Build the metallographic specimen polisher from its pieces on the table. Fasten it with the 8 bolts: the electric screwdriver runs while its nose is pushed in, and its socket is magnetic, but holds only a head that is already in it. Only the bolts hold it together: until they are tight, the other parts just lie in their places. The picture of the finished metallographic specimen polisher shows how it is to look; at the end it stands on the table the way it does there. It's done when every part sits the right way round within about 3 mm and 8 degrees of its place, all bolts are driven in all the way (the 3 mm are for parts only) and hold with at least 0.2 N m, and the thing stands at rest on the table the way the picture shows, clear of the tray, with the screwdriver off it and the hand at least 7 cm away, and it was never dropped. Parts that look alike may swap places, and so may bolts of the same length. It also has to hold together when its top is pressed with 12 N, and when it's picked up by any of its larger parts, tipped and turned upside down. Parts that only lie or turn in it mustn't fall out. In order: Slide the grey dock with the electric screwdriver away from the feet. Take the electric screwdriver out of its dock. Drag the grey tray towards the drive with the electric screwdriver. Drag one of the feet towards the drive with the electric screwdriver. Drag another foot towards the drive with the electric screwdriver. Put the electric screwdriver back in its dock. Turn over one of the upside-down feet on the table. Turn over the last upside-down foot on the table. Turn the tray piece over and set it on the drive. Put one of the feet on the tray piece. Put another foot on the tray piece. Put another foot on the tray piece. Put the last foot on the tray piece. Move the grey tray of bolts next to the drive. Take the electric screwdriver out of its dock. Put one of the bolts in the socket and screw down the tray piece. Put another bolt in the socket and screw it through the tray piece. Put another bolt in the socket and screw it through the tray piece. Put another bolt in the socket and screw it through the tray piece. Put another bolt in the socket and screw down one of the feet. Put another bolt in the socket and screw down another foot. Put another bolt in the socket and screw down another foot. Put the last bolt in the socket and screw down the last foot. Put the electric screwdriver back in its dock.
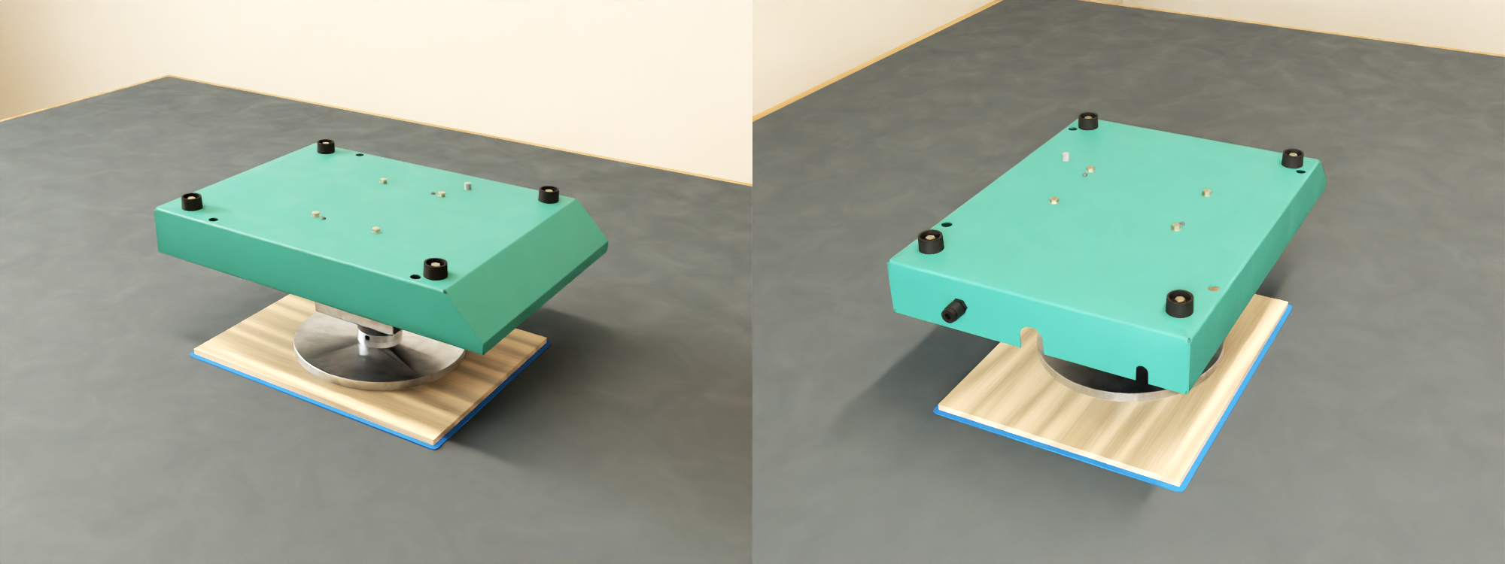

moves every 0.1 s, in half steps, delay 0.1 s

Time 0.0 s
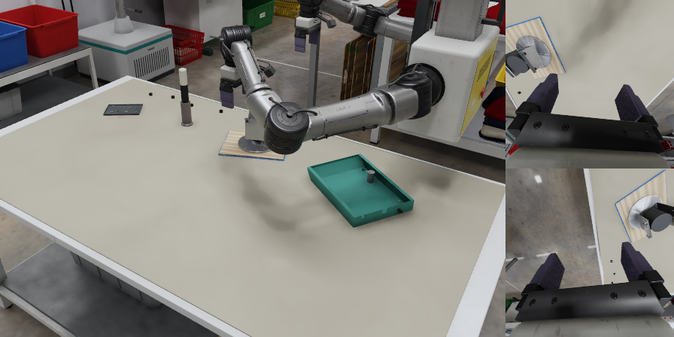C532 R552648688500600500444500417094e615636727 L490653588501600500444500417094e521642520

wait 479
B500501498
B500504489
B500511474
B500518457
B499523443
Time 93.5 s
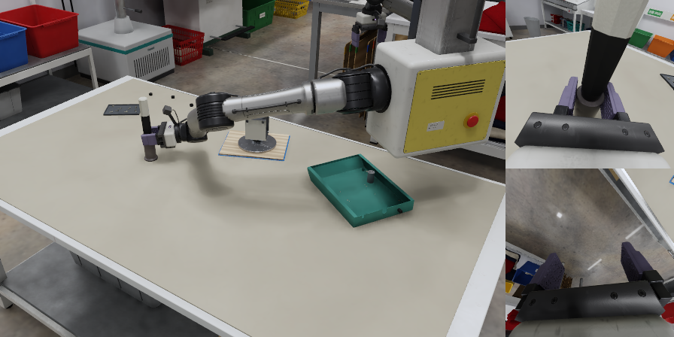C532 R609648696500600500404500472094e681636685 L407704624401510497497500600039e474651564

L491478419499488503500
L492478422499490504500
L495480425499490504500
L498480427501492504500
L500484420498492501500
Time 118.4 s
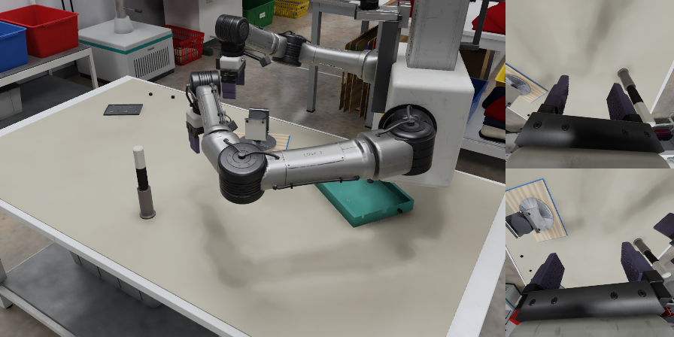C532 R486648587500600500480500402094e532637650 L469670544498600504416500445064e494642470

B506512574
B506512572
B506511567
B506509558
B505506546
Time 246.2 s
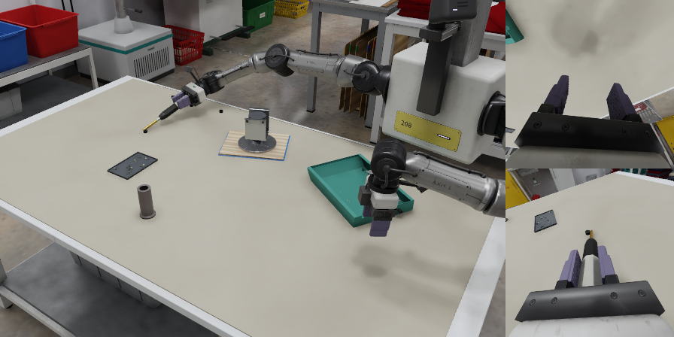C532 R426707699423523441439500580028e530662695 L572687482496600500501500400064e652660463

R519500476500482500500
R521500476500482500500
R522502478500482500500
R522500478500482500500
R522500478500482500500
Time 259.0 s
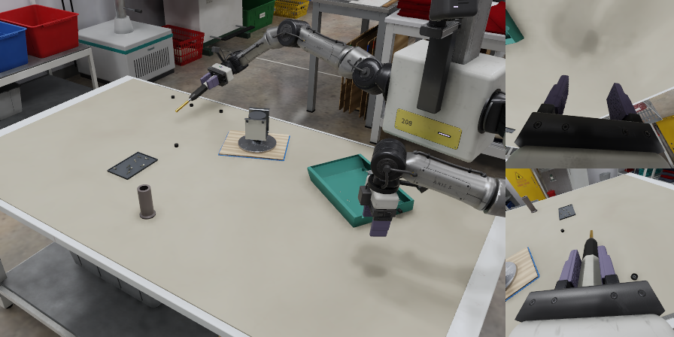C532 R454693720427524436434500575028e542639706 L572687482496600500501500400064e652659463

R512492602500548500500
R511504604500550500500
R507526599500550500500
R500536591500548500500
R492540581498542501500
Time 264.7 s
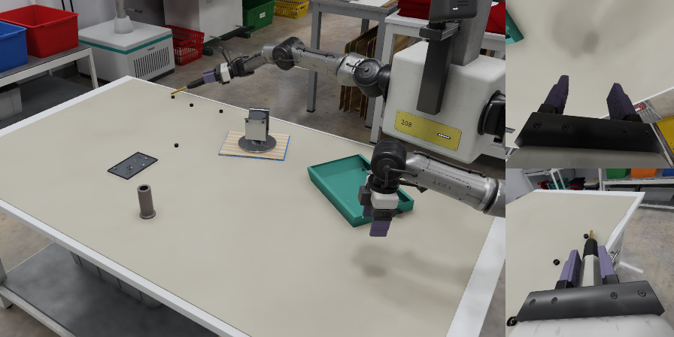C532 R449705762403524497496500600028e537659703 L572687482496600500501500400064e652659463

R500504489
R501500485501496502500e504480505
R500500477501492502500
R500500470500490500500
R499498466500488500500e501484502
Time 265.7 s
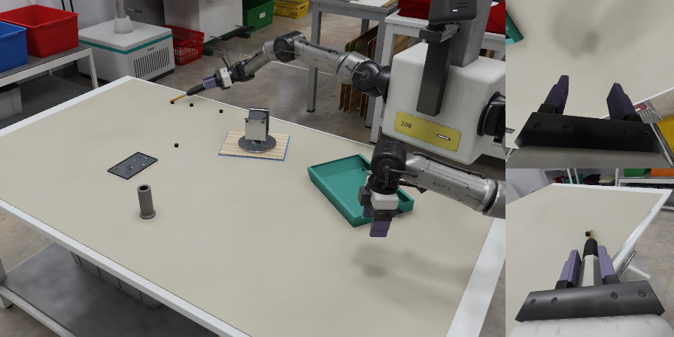C532 R450707749404524483483500598028e538651704 L572688482496600500501500400064e652660463

R506498462500484500500
R506498464498486501500
R509498465499486503500
R511498464501486502500
R511498464500486500500
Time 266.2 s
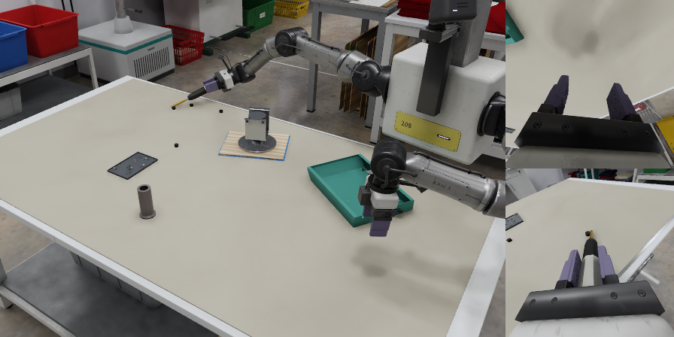C532 R452707740407524471470500595028e540647705 L572687482496600500501500400064e652660463

R511498464500486500500
R513498464501486502500
R514498468501486502500
R513500470498486501500
R512498468498486501500
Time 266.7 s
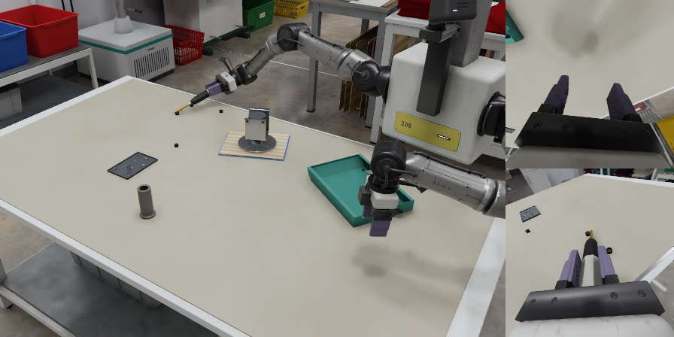C532 R455707730412524459458499591028e541643706 L572687482496600500501500400064e652660463

R512496468500486500500
R515496469500486500500
R517500469499486503500e511492507
R519500468499486503500
R519498470500486500500
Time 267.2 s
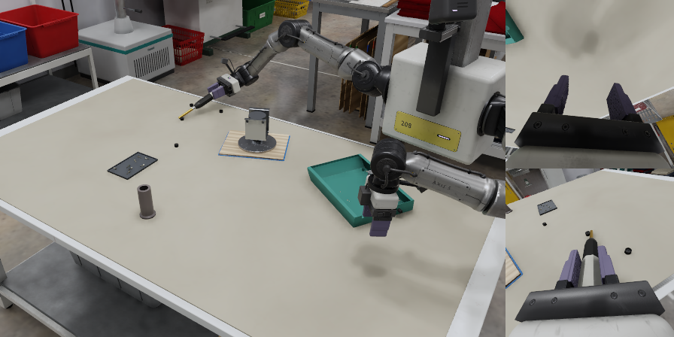C532 R459707722418524448447500585028e543640706 L572687482496600500501500400064e652660463

R518498473500486500500
R516496473500486500500
R516498473500486500500
R517500475498488501500
R514500480499492503500
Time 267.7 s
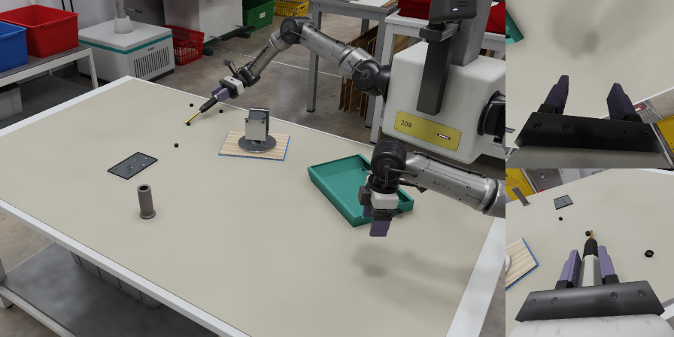C532 R464707714425524439437500577028e544637707 L572687482496600500501500400064e652660463

R508498487501494502500
R502496495
hold
R499492503498500501500
R501488508
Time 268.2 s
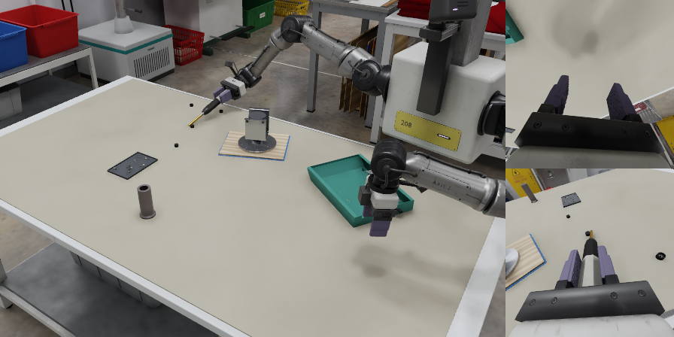C532 R466707711428524435433499574028e545636707 L572687482496600500501500400064e652660463

R510480518
R521476523
R522478522
R519484519
R510492509
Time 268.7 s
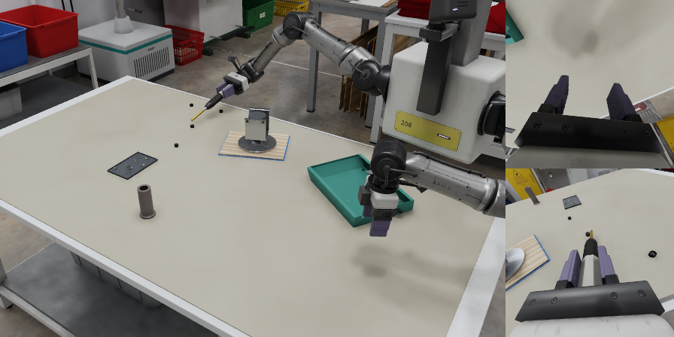C532 R470702715428524435433500574028e547633708 L572687482496600500501500400064e652660463

R503496503
hold
hold
hold
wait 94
R498490501
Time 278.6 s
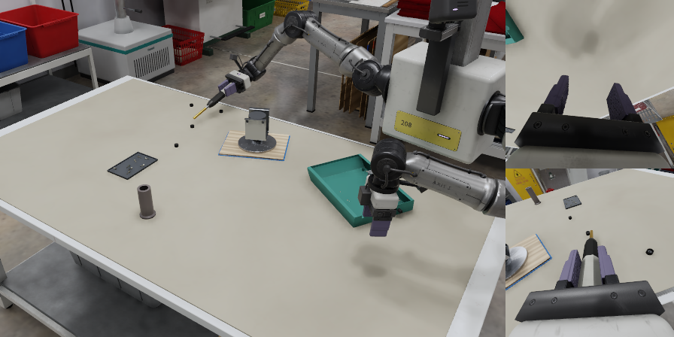C532 R471701716428524435433500574028e548632708 L572687482496600500501500400064e652660463

R500482500
R500480500
R500482500
R500488500
hold
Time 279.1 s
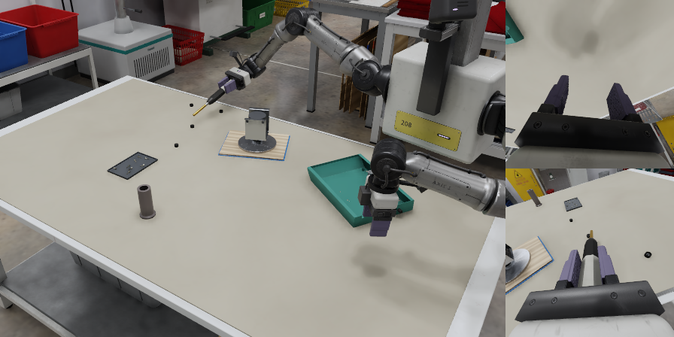C532 R471698716428524435433500574028e549630708 L572687482496600500501500400064e652660463

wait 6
B501500500
B509501500
B522504500
B537507499
B549508499
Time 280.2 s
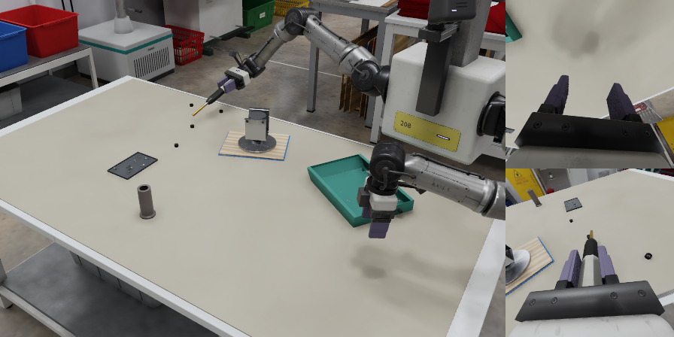C532 R470697714428524435433500574028e547629705 L570688480496600501501501400064e649660460

R495498491 B557509499
B560511499
B559511499
B554509499
B545507499
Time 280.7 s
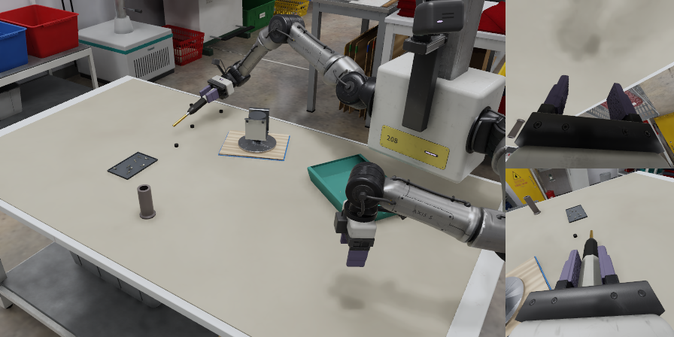C532 R453697689428524435433500575028e531629681 L553687455496600500501500400064e632660436

B532506499
B518504500
hold
hold
hold
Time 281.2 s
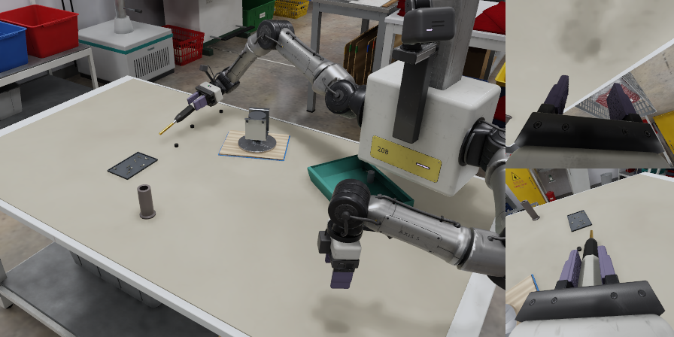C532 R444698676427524435433500575028e522629668 L544687441496600500501500400064e623660423

hold
hold
hold
hold
hold
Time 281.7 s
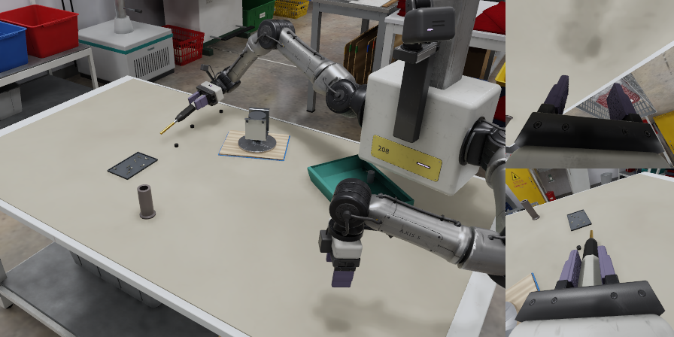C532 R445698677427524435433500575028e522629669 L544687442496600500501500400064e624660424

hold
hold
hold
hold
hold
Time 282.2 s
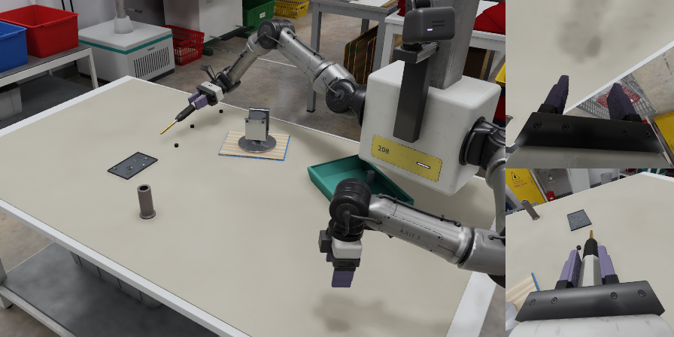C532 R445697677427524435433500575028e522629669 L544687443496600500501500400064e624660424

hold
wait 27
R501490496500502500500
R500478487499504498500
R502456476501506497500
R503434467502508495500
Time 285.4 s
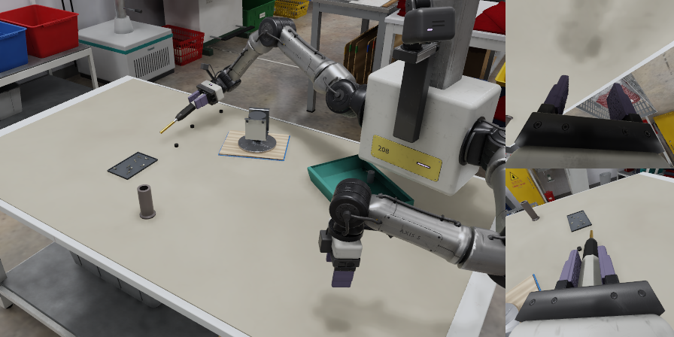C532 R445696676427524437435500576028e524626668 L544687443496600500501500400064e624660424

R505416458502510493500
R503410453502512493500
R501406449502514493500e538406457
R501406449502514493500
R503404448501512491500
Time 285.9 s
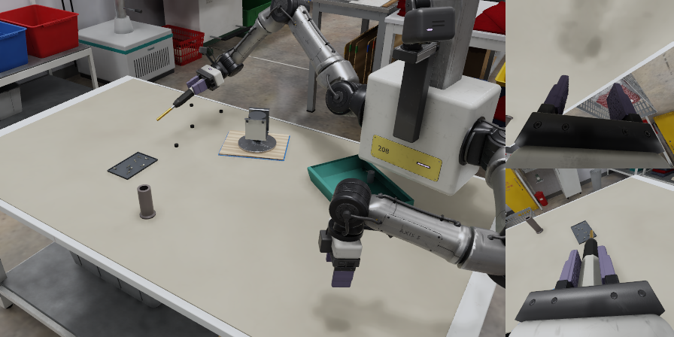C532 R446675665422531445443502582028e534604662 L544687443496600500501500400064e624660424

R503406448499512492500
R502422457500510494500e525434445
R500448470501506496500
R500462481499504498500e521476482
R502470480499504496500e555506532
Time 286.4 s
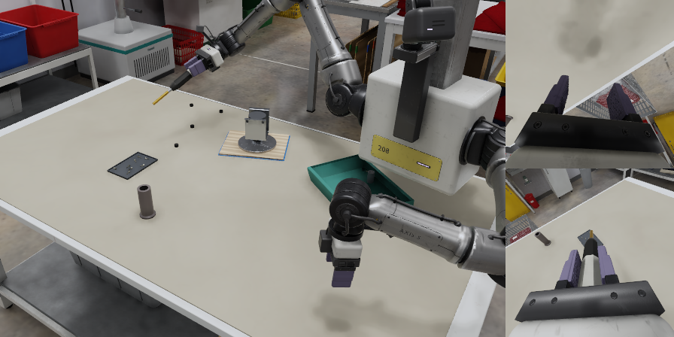C532 R447654653420537454452505588028e541585648 L544687443496600500501500400064e624660424

R502468482499504496500e585534574
R501464485499504498500e580546578
R500458483499504498500e564544562
R498454477499506498500e551540550
R498450477499506498500e541536539
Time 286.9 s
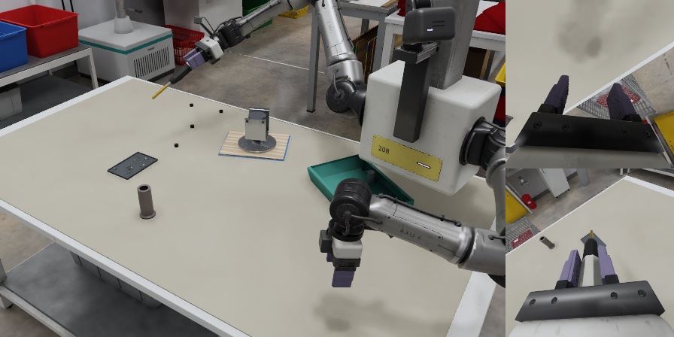C532 R447646648419541457455507589028e558591661 L544687443496600500501500400064e624660424

R500450477499506496500e529528528
R500448475501506496500e519520519
R496444472500508494500e510510509
R492442471498510494500e503502501
R493434467497510492500e499494496
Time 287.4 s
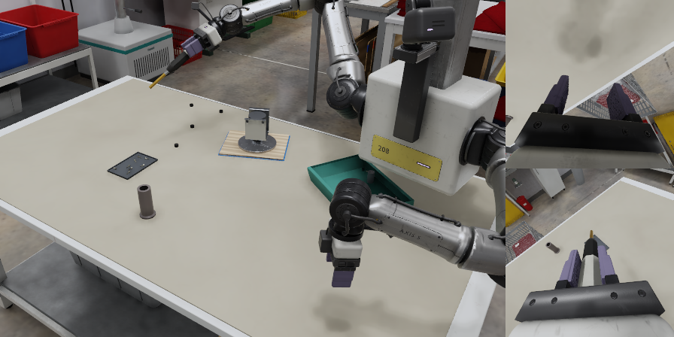C532 R447633641419545462461508592028e564597667 L544687443496600500501500400064e624660424

R498422456499512490500e494488489
R495432438497516486500e484476478
R490464417497522480500e468464462
R485498402496526476500e452454447
R479520397493526475500e440452436
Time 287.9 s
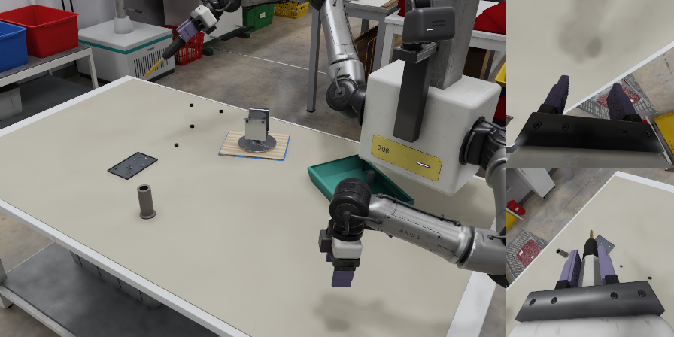C532 R445617627421554473476513596028e561591661 L544687443496600500501500400064e624660424

R475532398492526471500e428462434
R474536401491526469500e416480440
R473534404491528469500e408498449
R472532406491526469500e399512454
R470532409493526467500e393524455
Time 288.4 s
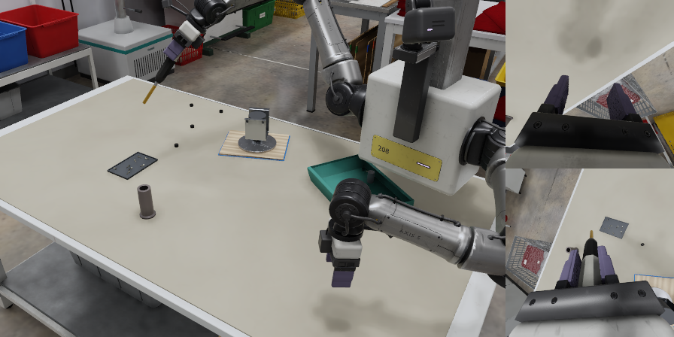C532 R439625601433573488504520598028e541583645 L544687443496600500501500400064e624660424

R467534412493524467500e392534451
R465538413493524468500e393542442
R466542414495524468500e404536423
R463544411497522467500
R461542408500520468500e417528389
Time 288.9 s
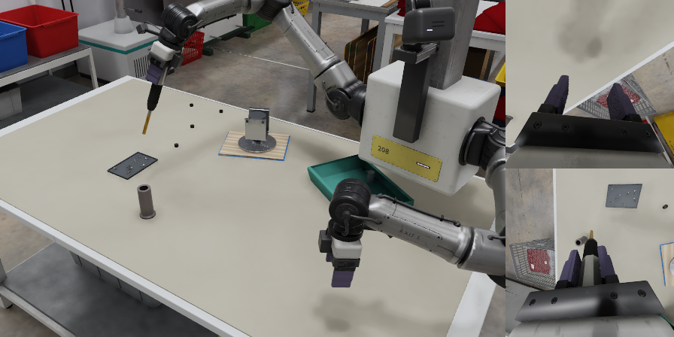C532 R431635577457590497533519592028e514592630 L544687443496600500501500400064e624660424

R461540408501518472500e421544390
R463544411503518473500e428554385
R468546420505516477500e438560390
R474544431506512481500
R484540453504508486500
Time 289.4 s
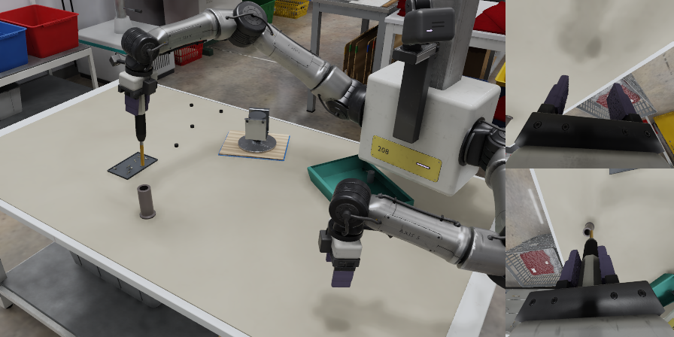C532 R422647554483598504552505585028e495603600 L544687443496600500501500400064e624660424

R494534477
R499522496500502500500
R499508503
hold
R499498498
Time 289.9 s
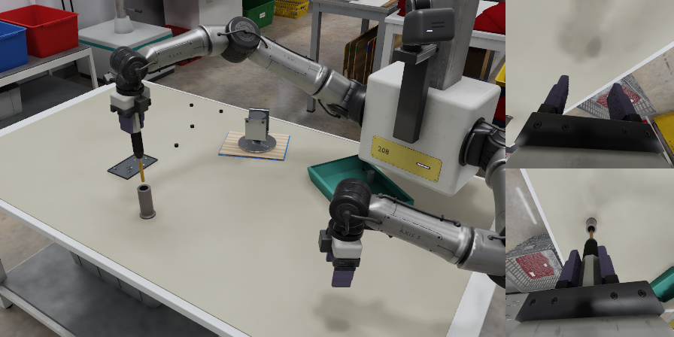C532 R420655548489599507556500583028e491609591 L544687443496600500501500400064e624660424

hold
hold
hold
R500496500499500498500
hold
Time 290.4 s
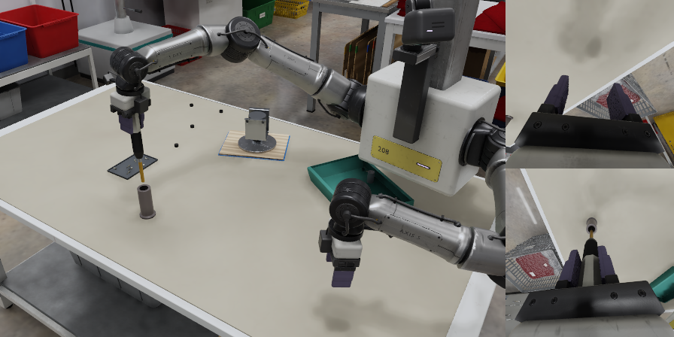C532 R420655547489599507556501583028e491609591 L544687443496600500501500400064e624660424

hold
hold
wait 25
R498510501
R497524499
R498538501
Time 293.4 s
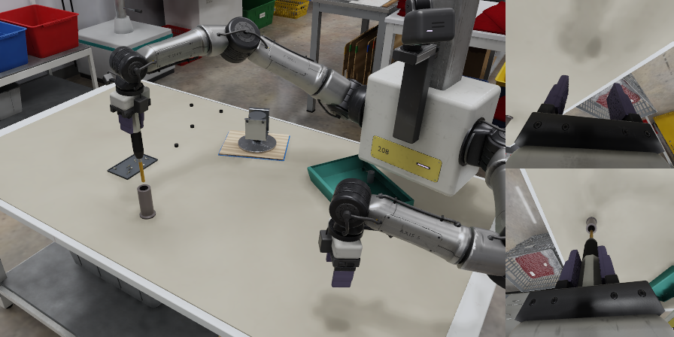C532 R420656547490599506556500583028e491609591 L544687443496600500501500400064e624660424

R498542501
R498546501e489516510
R500548500
R500550500
R502550499
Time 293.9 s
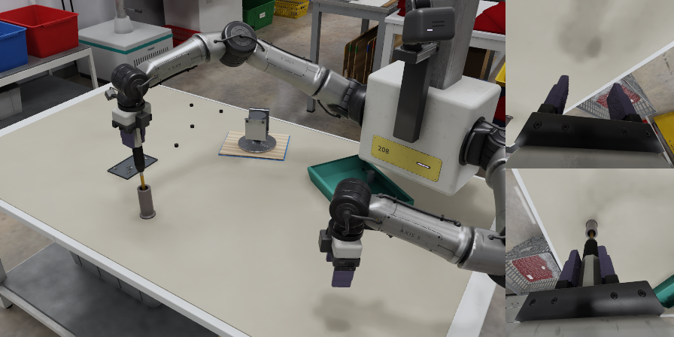C532 R419667547490599506556500583028e489613593 L544687443496600500501500400064e624660424

R500548500
R497544499
R496534499
R497524499
R498516501
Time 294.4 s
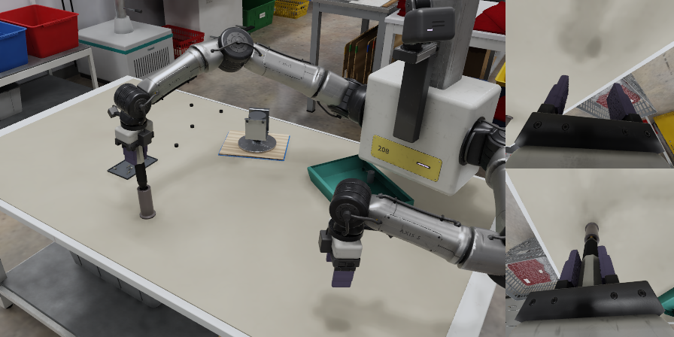C532 R419680547490599506556500583028e487617593 L544687443496600500501500400064e624660424

R500512500
R500506500
R499502498501500502500
hold
hold
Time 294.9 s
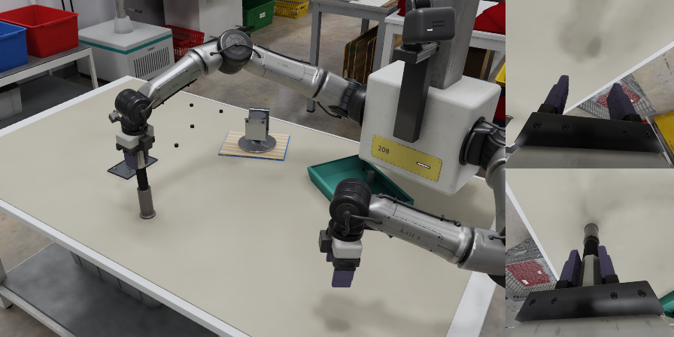C532 R419683547490599507556500583028e486618592 L544687443496600500501500400064e624660424

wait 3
R497498499500500500518
R497500499
hold
R498500501499500503500
hold
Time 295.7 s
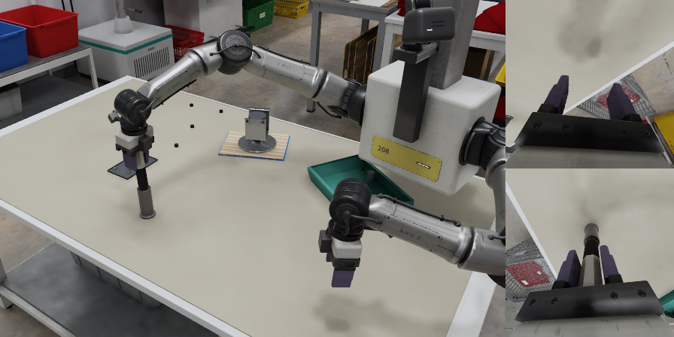C532 R419683547491599507556499583039e486618592 L544687443496600500501500400064e624660424

hold
hold
R500490500
R497474499
R499452498
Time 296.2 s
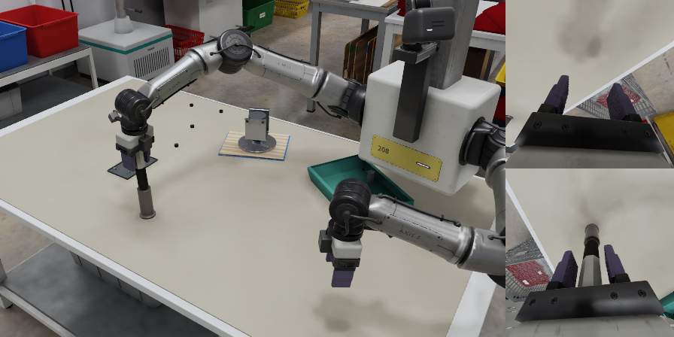C532 R419682547490599507556500583046e487618592 L544687443496600500501500400064e624660424

R501434497
R501422497
R500422500e509480497
R500434500
R503452501
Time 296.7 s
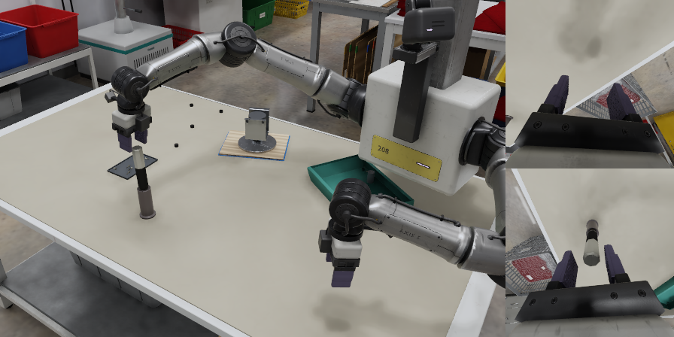C532 R419665547490599507556500583046e489612592 L544687443496600500501500400064e624660424

R502474499
R500490500
hold
hold
R500500500
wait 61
R500500500500500500493
R501500510500502500500
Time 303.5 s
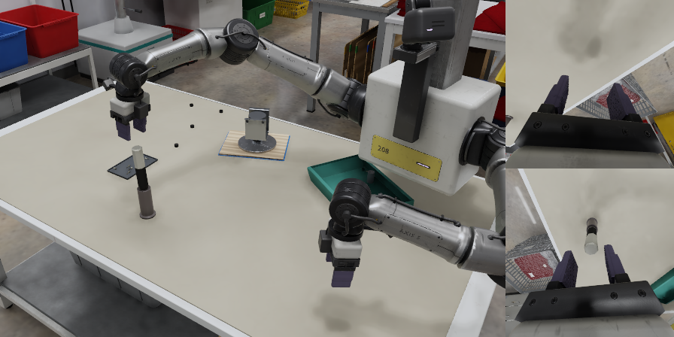C532 R419659547490599507556500583046e490610591 L544687443496600500501500400064e624660424

R503500527499506498486
R503502552497510499500
R505504575497514499500
R507504593497518497500
R511504604497520497500
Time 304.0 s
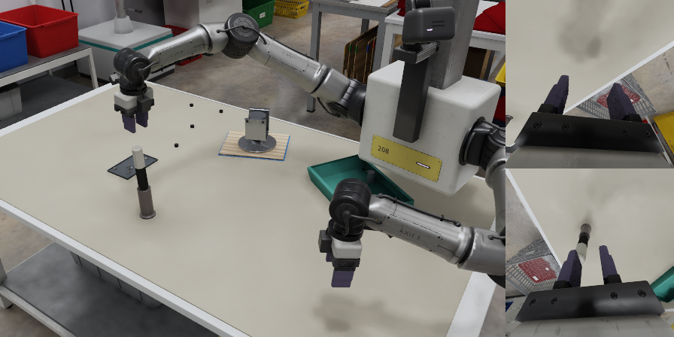C532 R420659559491599506563501578032e491609600 L544687443496600500501500400064e624660424

R513504605497520497500
R519504603497520497500e518512595
R517506604496520495500
R514508607494520496500
R511508606497520497500
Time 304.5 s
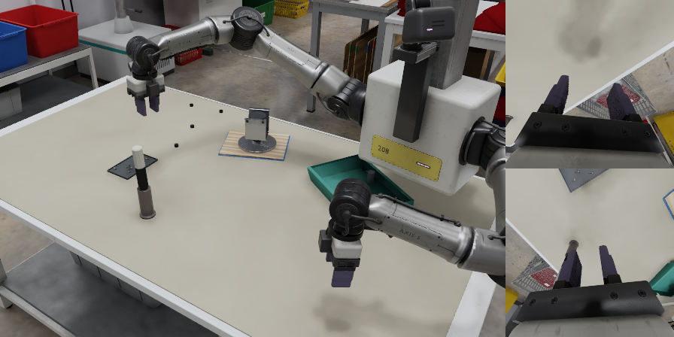C532 R424661587495600503576501565032e496611624 L544687443496600500501500400064e624660424

R513508605497520497500
R513508604497520497500
R511508604497520497500
R509506605497520497500
R510504607497520497500
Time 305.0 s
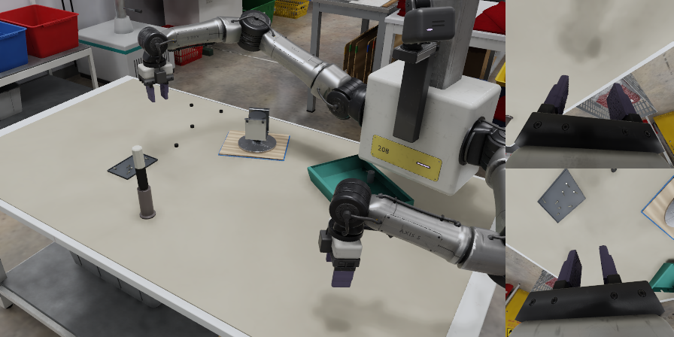C532 R427663615498600500587502550032e502619644 L544687443496600500501500400064e624660424

R509508605497520497500
R508516601497520497500
R507542587499516496500
R505570570499514498500
R504592549499510498500
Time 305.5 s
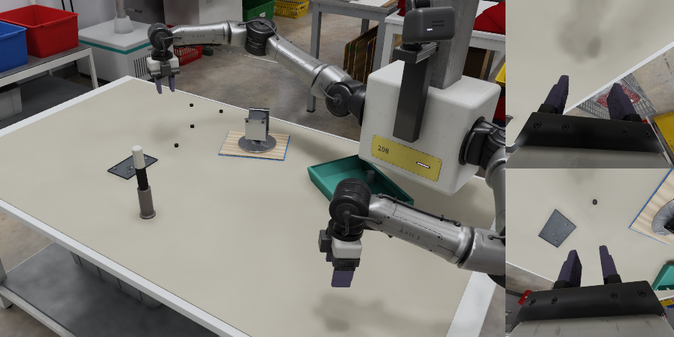C532 R429669640501600497594500535032e508627656 L544687443496600500501500400064e624660424

R504600535499506498500
R500606525500504500500
R499610522500504500500
R500610519500504500500
R502604518500504500500
